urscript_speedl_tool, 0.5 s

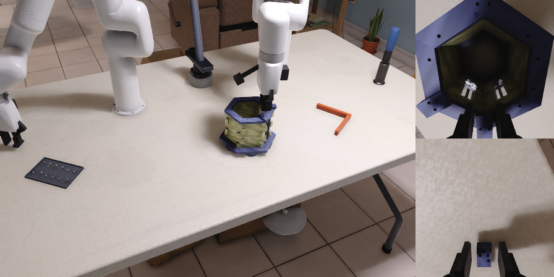R -645 772 990, 0 100 0, -98 0 20, 33. L 185 653 1030, -1 100 1, -8 -1 100, 27. Camera 1572, 0 62 79, 100 0 0

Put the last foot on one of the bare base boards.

speedl(in_tool([0.000, -0.001, 0.021, 0.00, 0.00, 0.00]), a=5) # right
rq_move(159) # right
speedl(in_tool([0.000, 0.000, 0.000, 0.00, 0.00, 0.00]), a=5) # left
rq_move(176) # left
